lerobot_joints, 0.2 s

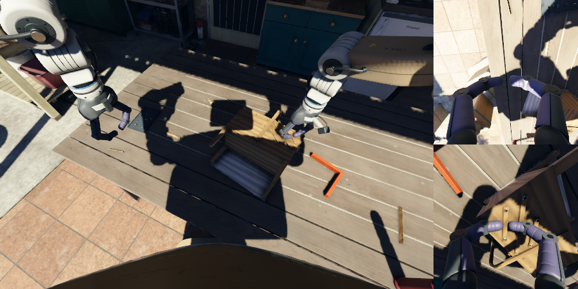R joints 95 22 -119 64 -64 19 29, 480 -265 146, -2 7 -100, -29 95 8, 9, tips 0 -13 129, 0 12 130. L joints 114 32 -119 96 -72 17 -55, 419 282 251, 0 0 -100, 89 -46 0, 9, tips 0 13 130, 0 -12 130. Torso joints 562. Base. Head 0 55. Camera 91 0 661, 57 0 -82, 0 -100 0
{"right_j1.pos": 94.6, "right_j2.pos": 21.6, "right_j3.pos": -119.4, "right_j4.pos": 64.2, "right_j5.pos": -63.6, "right_j6.pos": 18.7, "right_j7.pos": 28.7, "right_grip.pos": 7, "right_thumb_x.pos": 0.0, "right_thumb_y.pos": -13.1, "right_thumb_z.pos": 129.3, "right_index_x.pos": 0.0, "right_index_y.pos": 12.3, "right_index_z.pos": 130.1, "left_j1.pos": 113.8, "left_j2.pos": 32.3, "left_j3.pos": -118.9, "left_j4.pos": 96.4, "left_j5.pos": -71.8, "left_j6.pos": 17.4, "left_j7.pos": -55.4, "left_grip.pos": 7, "left_thumb_x.pos": 0.0, "left_thumb_y.pos": 13.4, "left_thumb_z.pos": 130.0, "left_index_x.pos": 0.0, "left_index_y.pos": -12.2, "left_index_z.pos": 130.1, "t1.pos": 562.3, "forward.pos": 0.0, "left.pos": 0.0, "turn_left.pos": 0.0, "pan.pos": 0.0, "tilt.pos": 55.0}

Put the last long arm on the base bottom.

{"right_j1.pos": 94.9, "right_j2.pos": 21.8, "right_j3.pos": -119.3, "right_j4.pos": 64.6, "right_j5.pos": -63.9, "right_j6.pos": 18.8, "right_j7.pos": 28.7, "right_grip.pos": 7, "right_thumb_x.pos": 0.0, "right_thumb_y.pos": -13.4, "right_thumb_z.pos": 129.4, "right_index_x.pos": 0.0, "right_index_y.pos": 12.5, "right_index_z.pos": 130.0, "left_j1.pos": 113.8, "left_j2.pos": 32.3, "left_j3.pos": -118.9, "left_j4.pos": 96.4, "left_j5.pos": -71.8, "left_j6.pos": 17.4, "left_j7.pos": -55.4, "left_grip.pos": 7, "left_thumb_x.pos": 0.0, "left_thumb_y.pos": 13.4, "left_thumb_z.pos": 130.0, "left_index_x.pos": 0.0, "left_index_y.pos": -12.4, "left_index_z.pos": 130.2, "t1.pos": 562.3, "forward.pos": 0.0, "left.pos": 0.0, "turn_left.pos": 0.0, "pan.pos": 0.0, "tilt.pos": 54.9}
